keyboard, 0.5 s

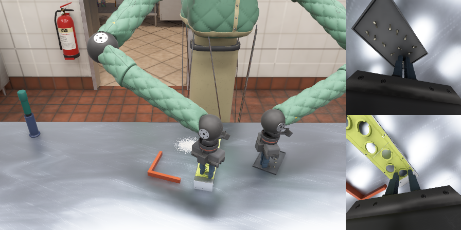R 121 820 829, 1 100 0, 79 -1 -62, 25. L 361 862 923, -1 100 0, 13 0 -99, 7. Base. Camera 877, 0 56 83, 100 0 0

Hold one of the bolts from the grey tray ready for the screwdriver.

R> x7 L> d3 r1 w5 e15 z8
